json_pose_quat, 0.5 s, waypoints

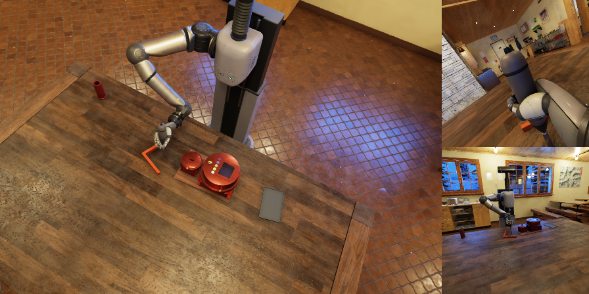R 503 -76 146, 79 59 -19, 60 -80 0, 0, tips 14 40 101, 18 46 104, 3 48 104, -11 44 101. Base. Camera 973 336 1168, -50 -17 -85, -48 87 10
{"arm": {"position": [0.503, -0.076, 0.146], "rotation": [0.202, -0.732, -0.242, -0.604], "gripper": 0.000, "thumb": [0.014, 0.040, 0.101], "index": [0.018, 0.046, 0.104], "middle": [0.003, 0.048, 0.104], "ring": [-0.011, 0.044, 0.101]}, "base": [0.000, 0.000, 0.000]}

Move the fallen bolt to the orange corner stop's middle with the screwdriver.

{"arm": {"position": [0.504, -0.077, 0.155], "rotation": [0.202, -0.734, -0.240, -0.602], "thumb": [0.020, 0.045, 0.099], "index": [0.017, 0.039, 0.101], "middle": [0.003, 0.047, 0.104], "ring": [-0.011, 0.045, 0.101]}}
